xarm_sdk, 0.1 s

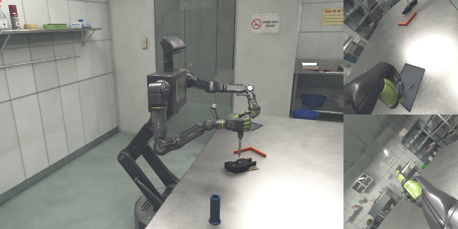R 558 -173 263, 71 70 5, 70 -71 10, 0, tips 66 94 80, 22 41 73, 5 40 72, -11 38 71, -28 43 72. L 506 461 64, -2 5 -100, -50 86 5, 3, tips 17 -34 107, 18 -60 108, 6 -43 74, -10 -40 66, -21 -39 60. Base. Camera 695 -1679 749, -35 89 -30, 93 36 -2
right.set_servo_cartesian([558.1, -173.1, 263.4, 62.9, -83.3, 161.6])
right.set_gripper_position(0)
right.move_thumb(66.0, 94.3, 79.9)
right.move_index(21.7, 41.2, 72.7)
right.move_middle(4.8, 40.2, 72.2)
right.move_ring(-11.2, 38.0, 70.8)
right.move_little(-28.4, 42.6, 71.9)
left.set_servo_cartesian([506.3, 460.7, 63.5, 177.0, 0.1, -149.8])
left.set_gripper_position(30)
left.move_thumb(17.4, -33.5, 106.6)
left.move_index(18.0, -60.5, 107.8)
left.move_middle(6.2, -43.3, 73.9)
left.move_ring(-9.9, -40.0, 66.0)
left.move_little(-21.5, -38.7, 59.7)
base.move(0.0, 0.0, 0.0)

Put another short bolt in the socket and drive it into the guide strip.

right.set_servo_cartesian([560.1, -171.1, 261.4, 67.2, -83.1, 156.9])
right.move_thumb(64.0, 95.4, 79.9)
right.move_index(21.9, 41.5, 69.5)
right.move_middle(4.9, 41.8, 67.4)
right.move_ring(-11.2, 39.0, 66.8)
right.move_little(-28.4, 42.5, 70.6)
left.set_servo_cartesian([506.2, 460.7, 63.7, 177.0, 0.1, -149.8])
left.move_thumb(17.3, -33.6, 106.6)
left.move_index(18.4, -60.6, 107.3)
left.move_middle(6.1, -43.7, 73.6)
left.move_ring(-10.0, -40.4, 66.0)
left.move_little(-21.3, -38.6, 59.7)
